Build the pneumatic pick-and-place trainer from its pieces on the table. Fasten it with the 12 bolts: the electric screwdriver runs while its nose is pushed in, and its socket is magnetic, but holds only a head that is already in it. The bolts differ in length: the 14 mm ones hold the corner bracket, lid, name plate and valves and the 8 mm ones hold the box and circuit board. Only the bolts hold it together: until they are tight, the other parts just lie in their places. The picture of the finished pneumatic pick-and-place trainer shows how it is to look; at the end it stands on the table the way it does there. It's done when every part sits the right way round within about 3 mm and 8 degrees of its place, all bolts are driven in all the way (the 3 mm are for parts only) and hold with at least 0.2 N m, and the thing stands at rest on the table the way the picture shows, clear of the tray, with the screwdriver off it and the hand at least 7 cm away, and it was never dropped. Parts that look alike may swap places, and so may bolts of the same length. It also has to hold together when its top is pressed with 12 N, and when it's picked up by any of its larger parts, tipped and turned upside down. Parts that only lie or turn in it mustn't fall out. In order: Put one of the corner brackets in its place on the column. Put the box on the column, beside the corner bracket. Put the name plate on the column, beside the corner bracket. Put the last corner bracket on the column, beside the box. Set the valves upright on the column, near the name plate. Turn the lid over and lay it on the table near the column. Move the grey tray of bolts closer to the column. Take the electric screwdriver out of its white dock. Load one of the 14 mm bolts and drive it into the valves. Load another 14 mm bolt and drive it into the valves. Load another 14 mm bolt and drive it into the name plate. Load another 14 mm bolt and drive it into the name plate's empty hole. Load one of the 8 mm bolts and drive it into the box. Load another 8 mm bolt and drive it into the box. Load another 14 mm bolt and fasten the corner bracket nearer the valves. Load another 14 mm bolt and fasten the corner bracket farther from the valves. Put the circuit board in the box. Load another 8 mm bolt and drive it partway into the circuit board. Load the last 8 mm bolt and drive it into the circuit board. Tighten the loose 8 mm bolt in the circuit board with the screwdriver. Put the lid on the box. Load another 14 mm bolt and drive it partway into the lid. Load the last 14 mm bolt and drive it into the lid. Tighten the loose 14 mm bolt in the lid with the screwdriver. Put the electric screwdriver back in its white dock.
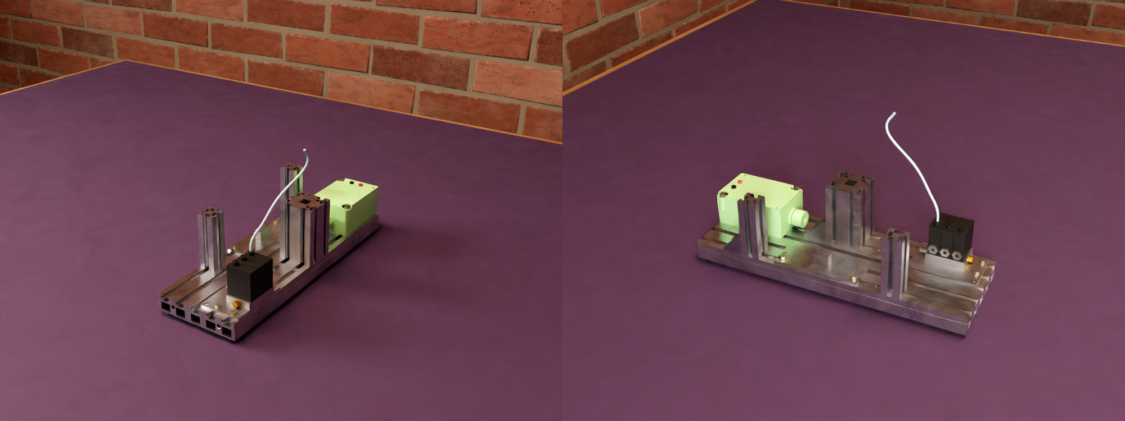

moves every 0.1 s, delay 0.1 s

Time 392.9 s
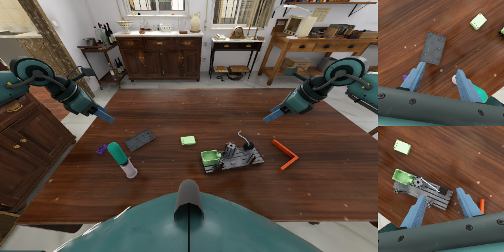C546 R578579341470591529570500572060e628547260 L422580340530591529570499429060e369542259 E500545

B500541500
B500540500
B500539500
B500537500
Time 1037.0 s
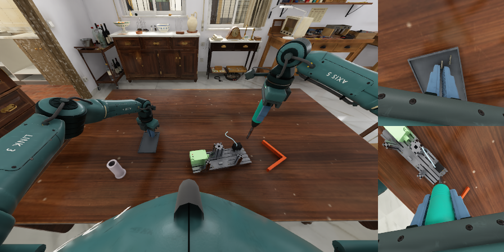C546 R568579339499600500534501594036e616540283 L446640367501600501591500460007e420549305 E500545

L495499488500473499500
L494499487500473499500
L494500487499473500500
L495501487499473500500
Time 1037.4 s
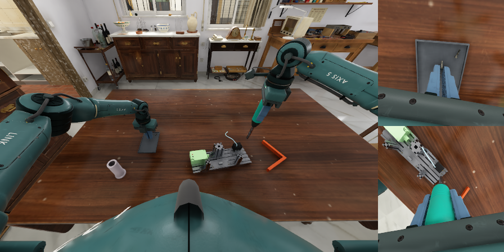C546 R568579339499600500534500594036e616540283 L443639362501600501600499496007e414546303 E500545

L496502489500476500500
L496503491500481500500e491500496
L497505495500488500500
L499506497
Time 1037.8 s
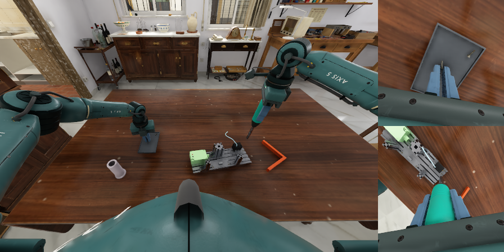C546 R568579339499600500534500594036e616540283 L441640357501600501596499528007e411546302 E500545

L500504499500499500500
L500503500500500500505
hold
hold
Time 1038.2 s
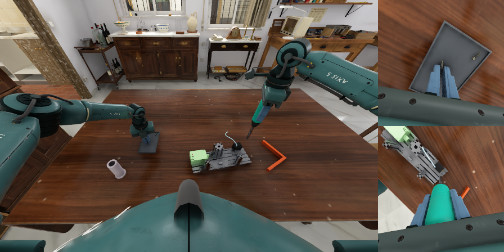C546 R568579339499600500534500594036e616540283 L441642357501600501595499530009e411546302 E500545

hold
hold
L500498499
L500495499
L500490500
